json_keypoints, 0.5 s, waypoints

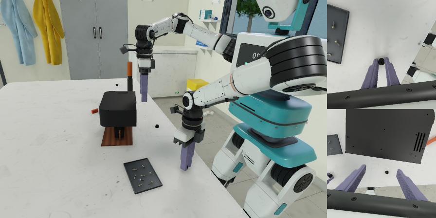R 483 -264 953, -1 0 -100, -20 -98 0, 90. L 396 33 780, 0 0 -100, -87 -50 0, 19. Base. Camera 700 524 1257, -34 -84 -41, -94 35 6
{"right": {"points": [483.7, -263.9, 1072.9, 494.0, -209.8, 952.9, 472.2, -317.6, 952.8]}, "left": {"points": [396.2, 32.5, 899.6, 379.0, 23.1, 779.6, 412.5, 42.4, 779.5]}, "base": [0.0, 0.0, 0.000]}

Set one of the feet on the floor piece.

{"right": {"points": [464.4, -252.0, 1097.9, 456.6, -174.0, 1000.5, 473.6, -236.7, 974.2]}, "left": {"points": [395.5, 71.6, 961.2, 386.7, 37.4, 846.1, 404.8, 45.6, 844.0]}}
